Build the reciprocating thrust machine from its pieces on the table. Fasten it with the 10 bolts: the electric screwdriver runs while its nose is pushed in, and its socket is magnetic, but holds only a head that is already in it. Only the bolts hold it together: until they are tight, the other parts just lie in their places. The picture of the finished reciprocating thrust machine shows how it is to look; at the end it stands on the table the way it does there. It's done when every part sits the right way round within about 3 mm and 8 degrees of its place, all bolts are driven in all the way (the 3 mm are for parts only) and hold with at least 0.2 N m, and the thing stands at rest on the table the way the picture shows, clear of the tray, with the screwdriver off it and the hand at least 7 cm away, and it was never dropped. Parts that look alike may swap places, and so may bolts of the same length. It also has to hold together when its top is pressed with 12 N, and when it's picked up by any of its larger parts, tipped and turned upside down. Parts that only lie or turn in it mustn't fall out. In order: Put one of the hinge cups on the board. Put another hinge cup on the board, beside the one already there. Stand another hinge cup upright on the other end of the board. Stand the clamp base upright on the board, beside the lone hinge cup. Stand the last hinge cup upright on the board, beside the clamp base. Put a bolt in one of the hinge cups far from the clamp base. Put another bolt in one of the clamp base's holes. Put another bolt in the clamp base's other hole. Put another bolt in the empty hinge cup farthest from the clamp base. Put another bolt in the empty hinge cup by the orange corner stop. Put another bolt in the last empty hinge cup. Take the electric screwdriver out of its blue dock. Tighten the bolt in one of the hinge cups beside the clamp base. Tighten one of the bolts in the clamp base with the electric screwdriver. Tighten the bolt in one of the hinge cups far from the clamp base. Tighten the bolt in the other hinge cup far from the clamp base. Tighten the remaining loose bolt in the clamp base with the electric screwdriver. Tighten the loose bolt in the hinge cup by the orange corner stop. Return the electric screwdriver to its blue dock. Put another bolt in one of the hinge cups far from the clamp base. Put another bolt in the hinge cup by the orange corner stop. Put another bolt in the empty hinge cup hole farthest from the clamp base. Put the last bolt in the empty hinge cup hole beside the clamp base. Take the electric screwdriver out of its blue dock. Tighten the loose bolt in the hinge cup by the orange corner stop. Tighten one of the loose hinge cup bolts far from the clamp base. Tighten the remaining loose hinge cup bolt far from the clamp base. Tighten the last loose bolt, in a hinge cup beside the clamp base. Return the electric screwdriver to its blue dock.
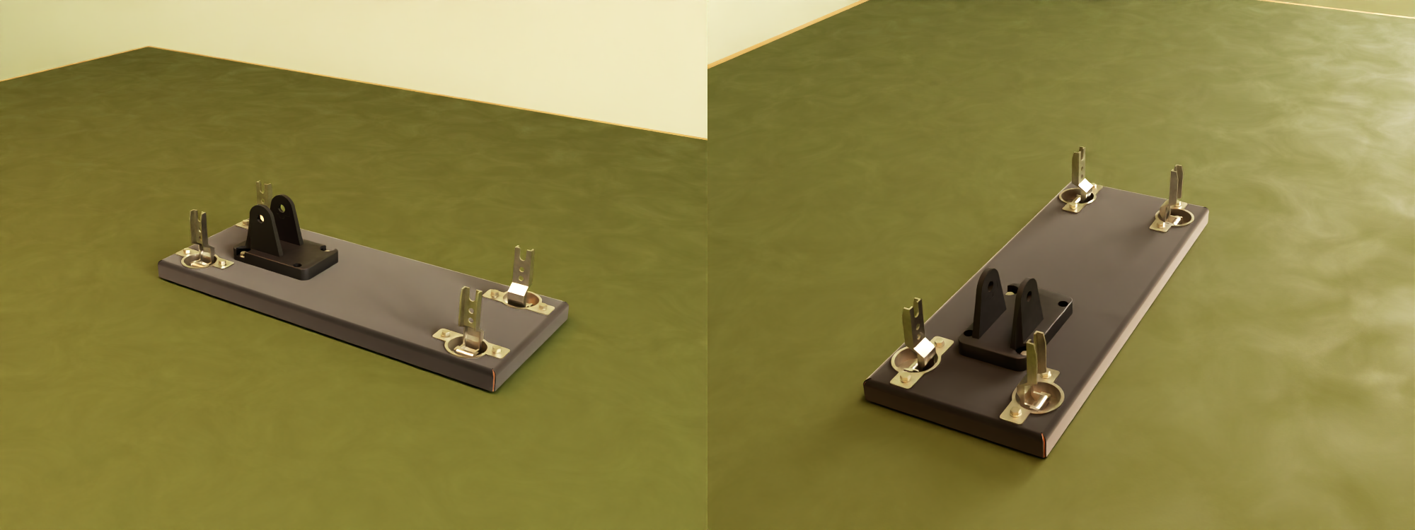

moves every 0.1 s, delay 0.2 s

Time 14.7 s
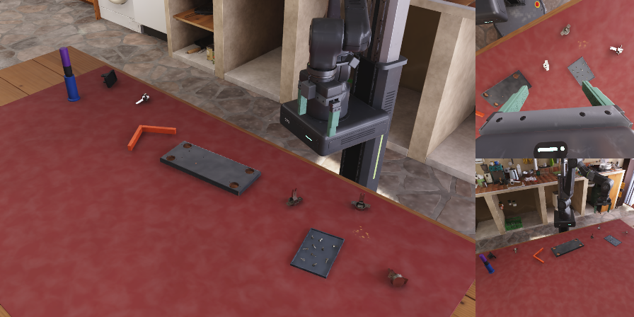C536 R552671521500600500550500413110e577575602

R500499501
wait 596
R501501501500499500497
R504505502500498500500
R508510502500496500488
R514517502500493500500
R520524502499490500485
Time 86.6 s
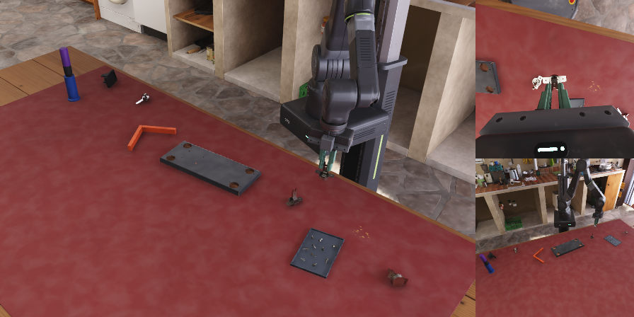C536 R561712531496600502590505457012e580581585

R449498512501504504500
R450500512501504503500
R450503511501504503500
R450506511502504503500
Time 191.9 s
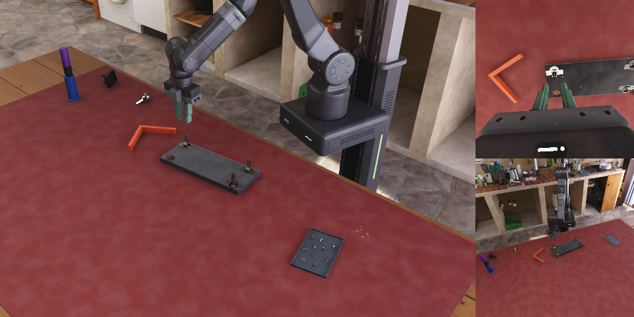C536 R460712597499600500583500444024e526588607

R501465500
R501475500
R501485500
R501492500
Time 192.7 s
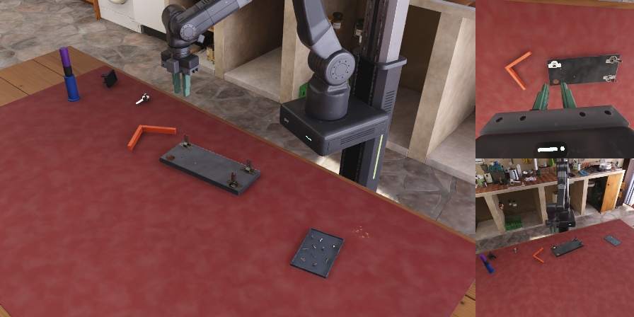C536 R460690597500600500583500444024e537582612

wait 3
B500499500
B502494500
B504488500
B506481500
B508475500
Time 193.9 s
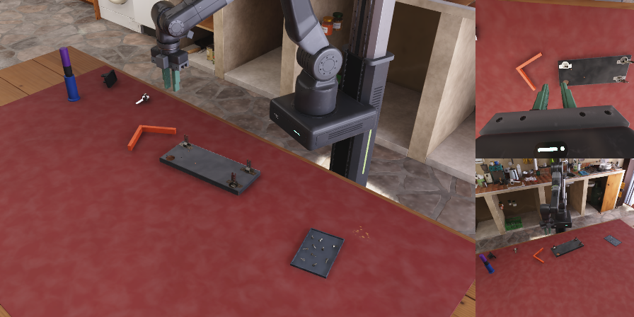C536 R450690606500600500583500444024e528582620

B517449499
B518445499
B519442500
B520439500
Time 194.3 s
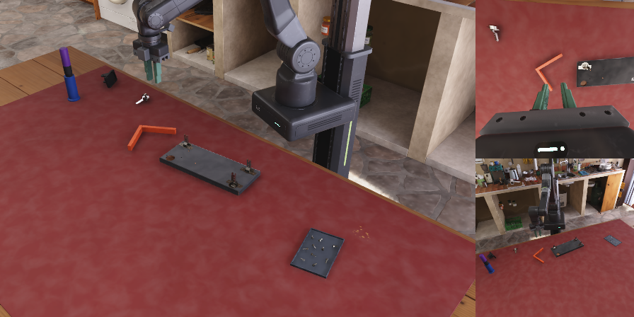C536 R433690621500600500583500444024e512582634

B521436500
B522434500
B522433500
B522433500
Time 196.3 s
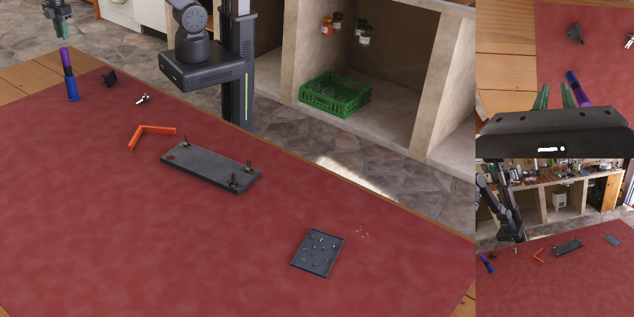C536 R335690710500600500583500444024e413582724

hold
hold
hold
hold
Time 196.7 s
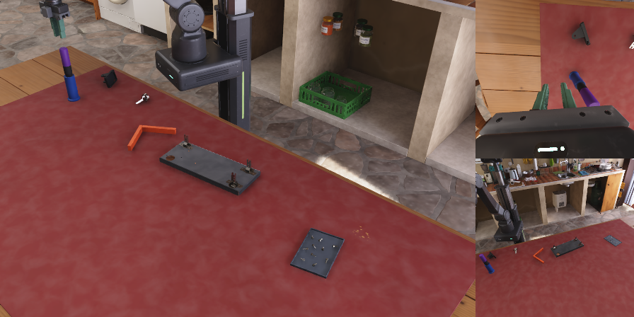C536 R334690712500600500583500444024e411582726

hold
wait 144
R501500500500500500503
R504501501500503499500
R507503502500506498512
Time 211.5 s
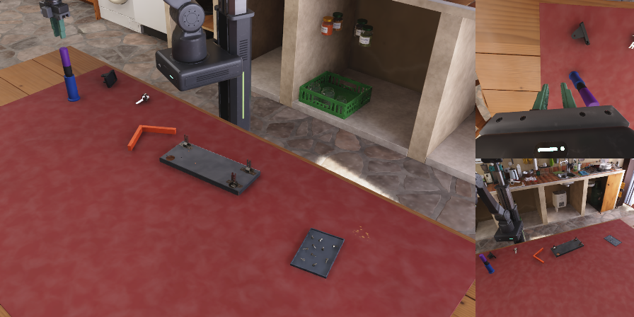C536 R334690711500600500583500444024e411582726

R512507502499511497500
R517511503499516496516
R522514504500521494500
R526517505501524492513
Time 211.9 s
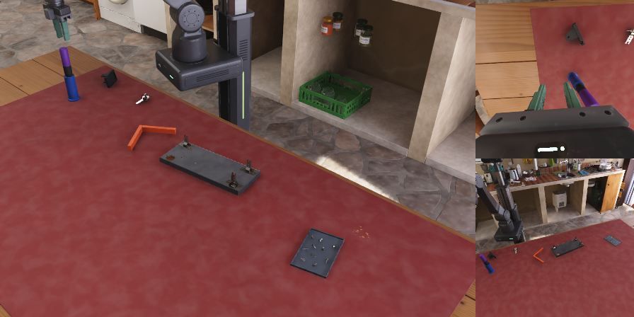C536 R337693712503600499574497433046e411582726

R528519506502526491500
R528519505502527491514
R528519505503527491500
R528519505504526491513
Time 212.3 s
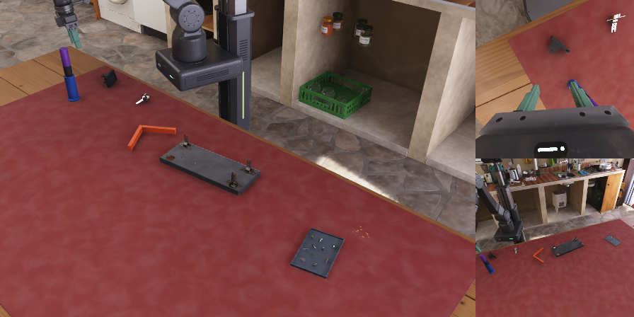C536 R349701714515599497544491411072e410582726

R527518505504526491500
R526517505505525491509
R523515505505521492500
R519512504504517494503
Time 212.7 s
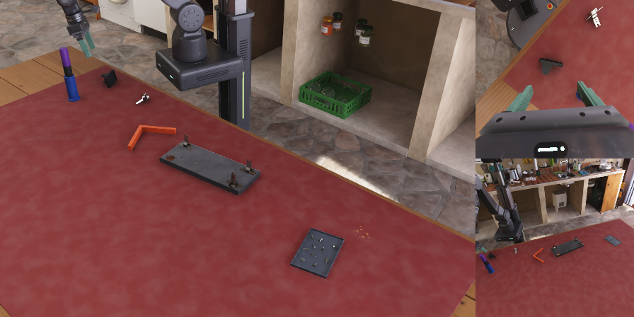C536 R360710716527596494503493400099e407583726

R514508503503512496500
R509505502502507497500
R504502501501503498500
R502500500
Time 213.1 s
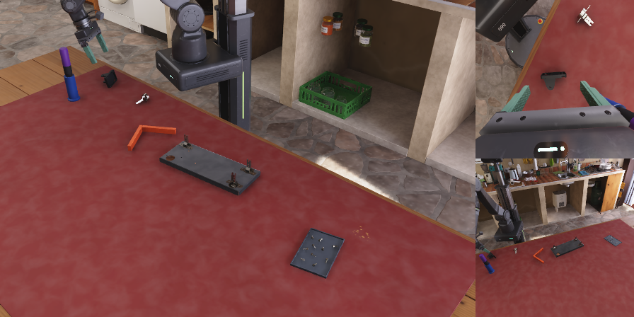C536 R368715718534594493479500402102e404585725

hold
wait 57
R501500500
R501503500499500497500
R500507501498500494500
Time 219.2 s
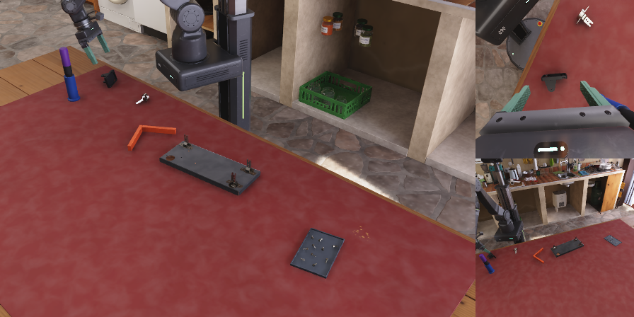C536 R368715718534594493478501402102e403585725

R500513501498500489500
R500519501497500484503
R499524501496500480500
R499526501495500478500
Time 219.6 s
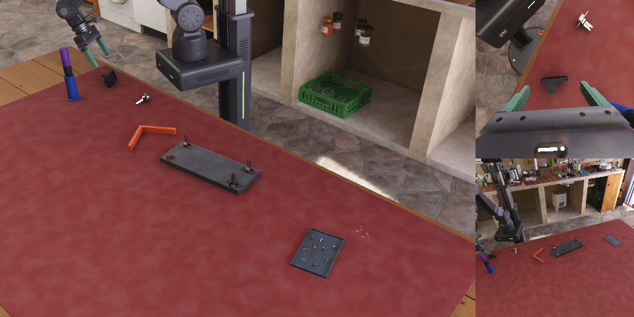C536 R368719718546588490479501402102e396590724

R499524501495500479500
R499519502496500483495
R501512501498500488500
R501507501499500493500
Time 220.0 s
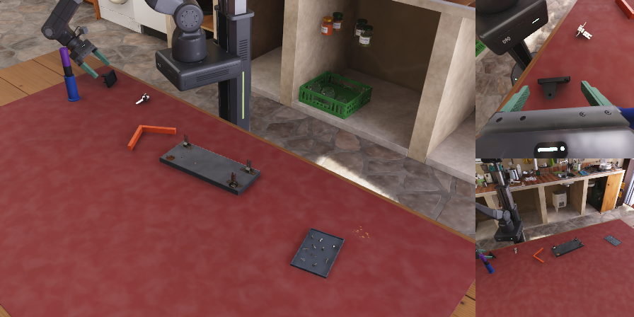C536 R367730718571569485479500402105e375608723

R501504500499500497505
hold
hold
hold
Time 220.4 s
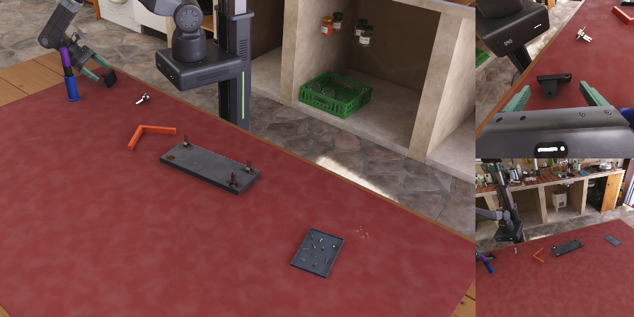C536 R367733719577561483479500402100e368616723

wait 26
R501499500500500500503
R502500500
R503501499500500500495
R506504499
R509506499500500501494
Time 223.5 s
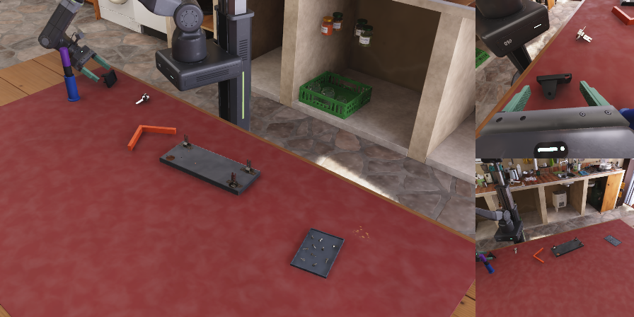C536 R367734718577561483479500402100e368616723

R510507499500500501504
R509506498
R508505498
R506503499
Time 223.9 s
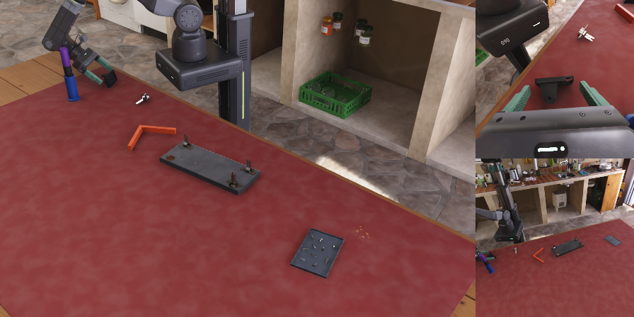C536 R371736718577562483479500402095e368617722

hold
R502500500
R501500500500499500460
R501500500500499500460
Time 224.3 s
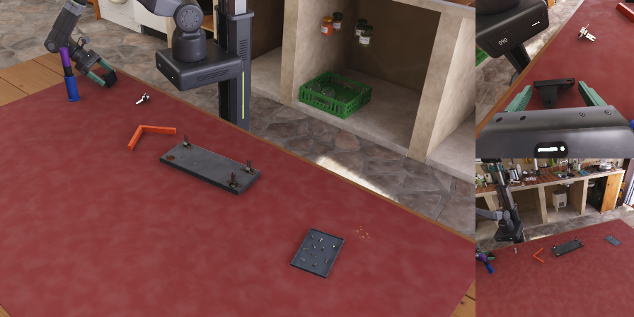C536 R372738717577562483479500402094e368617722

R501500500500500500460
R501500500500501500490
R501500500500500500490
R501500500500500500490
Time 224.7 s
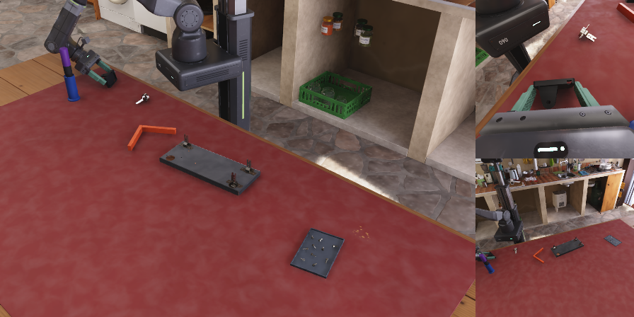C536 R372738717577562484479500402077e368618721

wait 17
R501498500
R501495500
R502491500498499502500
R502488500495498504500
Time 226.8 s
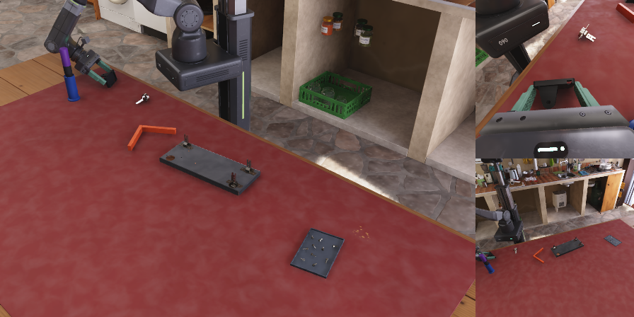C536 R372737717577561484479500402077e368617722

R501487501491497507500
R501487501487495510500
R501488500483493513500
R501490499481492516500
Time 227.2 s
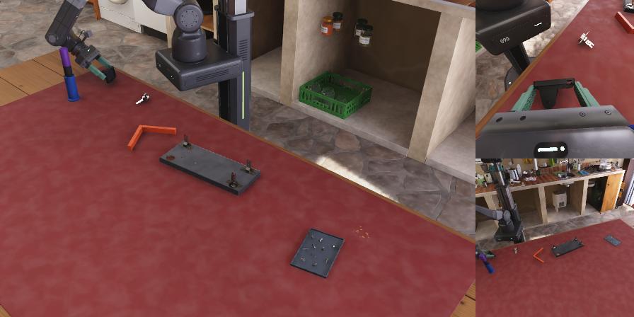C536 R373732718573566480483488402077e372612723

R501492500481491519500
R501494500481490520500
R501495500481489520500
R500496500482489520500
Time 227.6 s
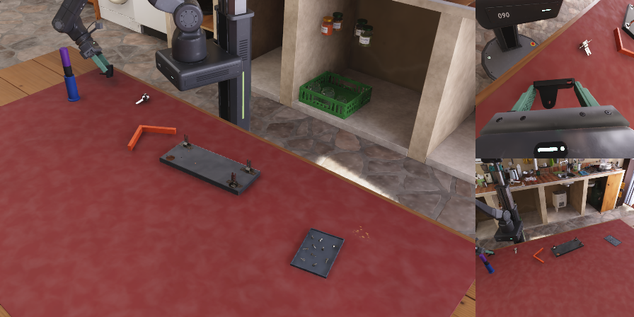C536 R373729717557576468503459409077e380602729

R500497500483489521500
R501499500484489522500
R501500501485489522500
R500501501486489523500
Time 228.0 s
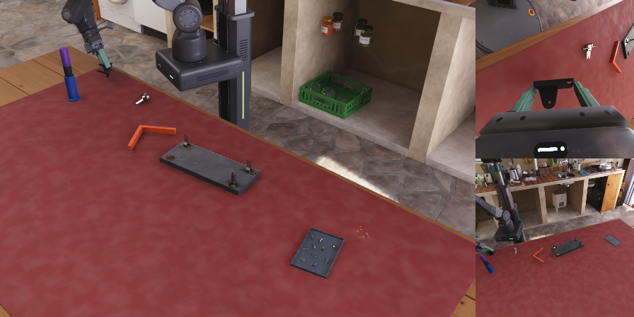C536 R373727717539581455534442425077e386595734

R501504500487489523500
R501505500487489524500
R500506501488489525500
R500507501489489525500
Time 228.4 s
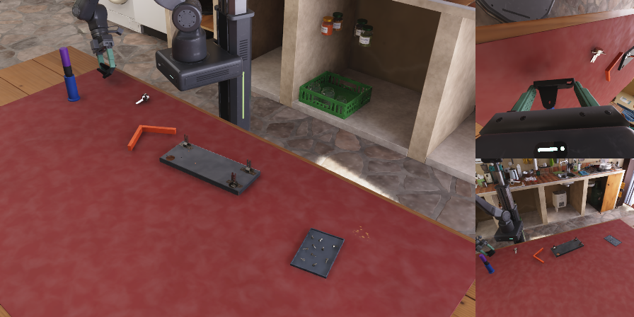C536 R373729717519580443565446446077e389592740

R501509501491489525500
R501510501491489526500
R501510501492491525500
R501510501494492522500
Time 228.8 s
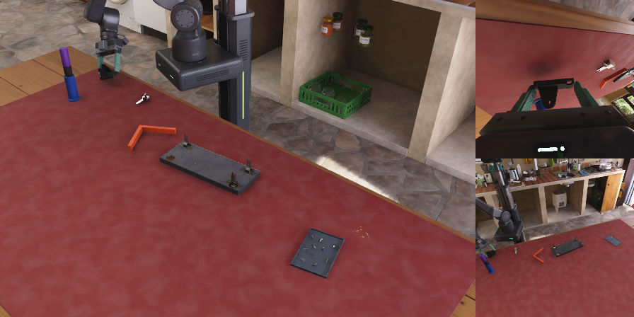C536 R373733718499574433589469465077e386595748

R501510500496494518500
R500510500497496512500
R501510500498498507500
R502508500499499504500
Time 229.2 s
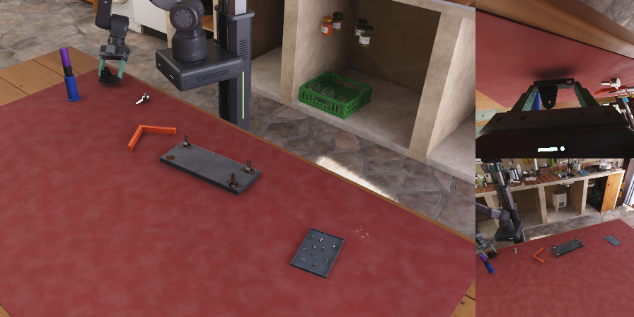C536 R372737718485566426597495477077e378603758

R502506500
R501504500
hold
R501500499
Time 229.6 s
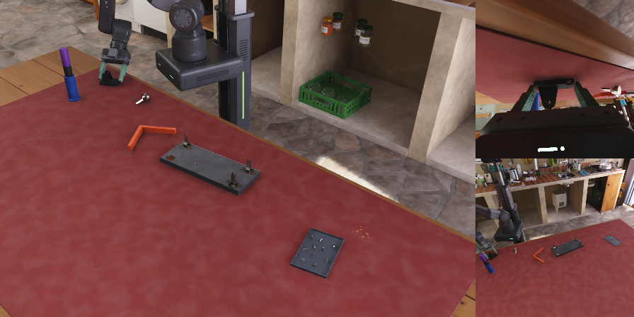C536 R373741719483564425598500478077e373609762

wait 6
R501500500500500500521
hold
hold
hold
hold
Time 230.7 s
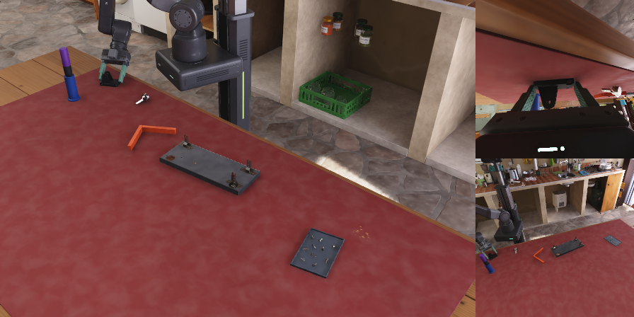C536 R373741718484564425598500478077e373610762

hold
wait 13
R501498500
R501495501
R502491503
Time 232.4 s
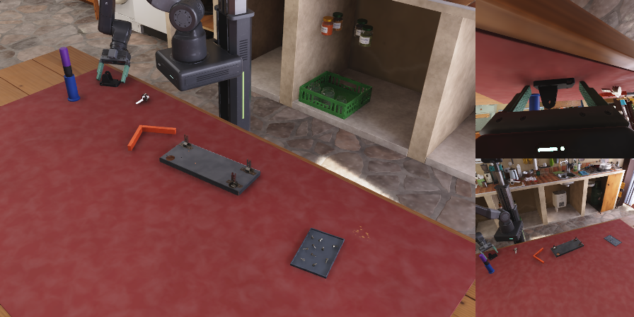C536 R373741718484564425598500478098e373610762

R502486506
R502482508501499501503
R502480508504496503500
R502481506507493505495
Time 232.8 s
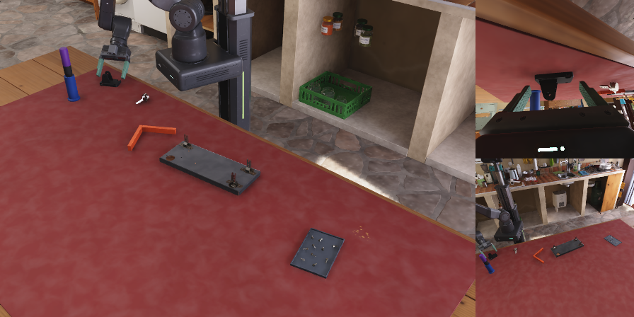C536 R373737721484564425598500478098e376606762

R501486503510490508500
R499492500512487511486
R499496498515484512500
R499498497517481513495
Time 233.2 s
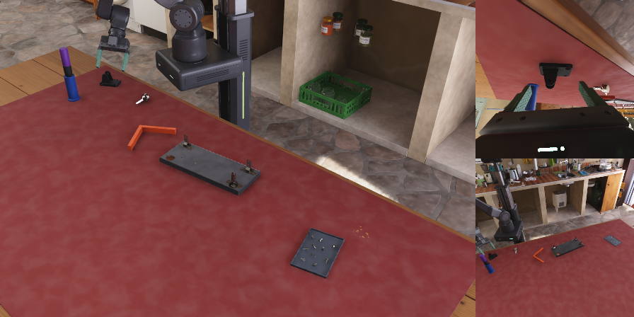C536 R373729723486573433599514494087e390593755

R498499496517479513500
R498499496517479511495
R498499496517478510500
R499499497517477509494
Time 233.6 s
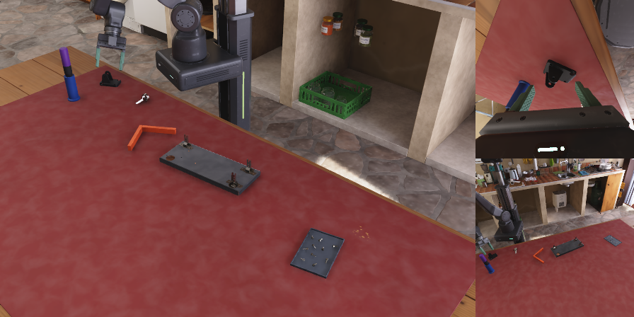C536 R372729722489584447593528525077e396588746

R499498497516477507500
R498498497516477506495
R498498497516476505500
R498498497515475504495
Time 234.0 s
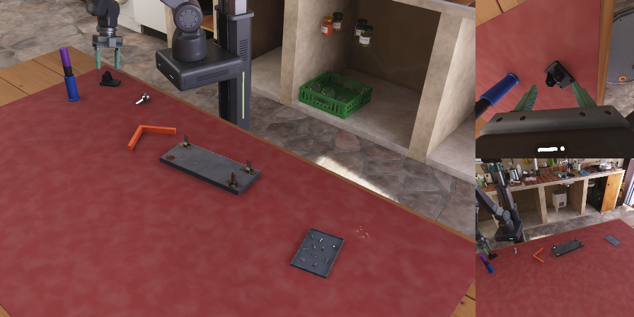C536 R371728721494594467573527563066e403584734

R498498498514475503500
R499498498514477501496
R499498499512480500500
R499498499509484500500
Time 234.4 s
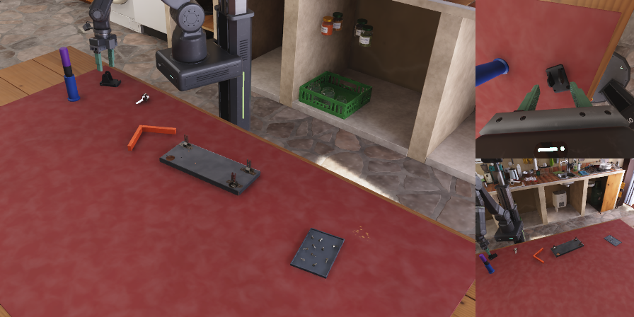C536 R370728719498599487543512590057e407584725

R499499500506489500500
R500499500503494500500
hold
R501499500500500500503
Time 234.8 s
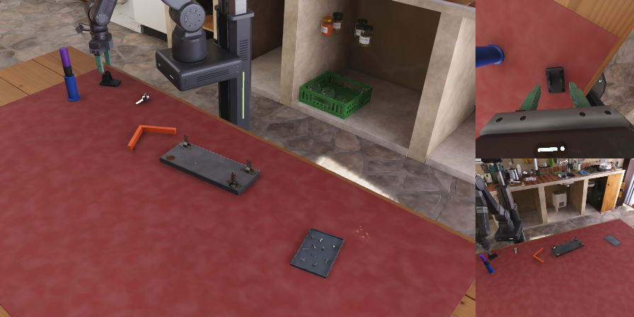C536 R369727719500600499522501597057e408584720

R501500500
hold
R501500500500500500496
hold
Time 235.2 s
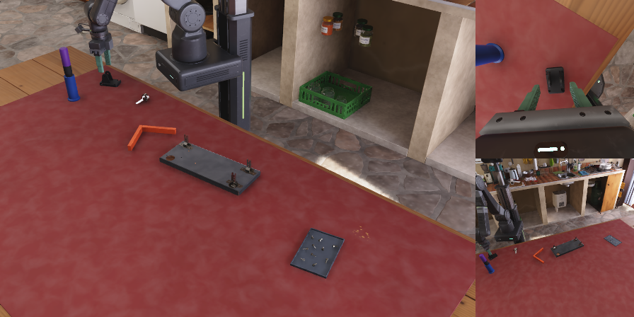C536 R369727719500600500522500598060e408584720

hold
R500499501500500500506
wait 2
R501500500
hold
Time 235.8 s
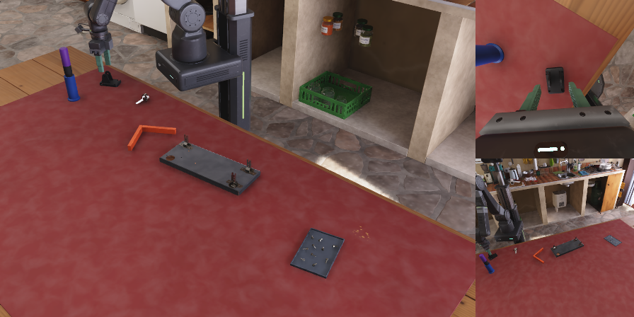C536 R369727719500600500522500598056e408584720

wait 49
R501500500500500500497
R501503500
R501506501500500500490
R501510501
R500513501501500501500
R500513501
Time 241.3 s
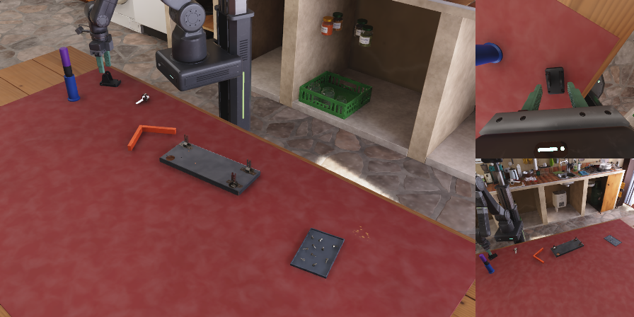C536 R369729719500600500521500598046e405586719

R501512500
R501512500
R501510501500500500505
R501507501
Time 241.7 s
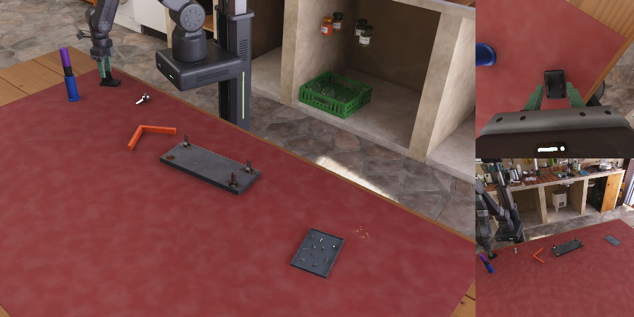C536 R369734719499600501522499598046e401589716

R501504500
hold
R501500500500500500504
R501500500500500500460
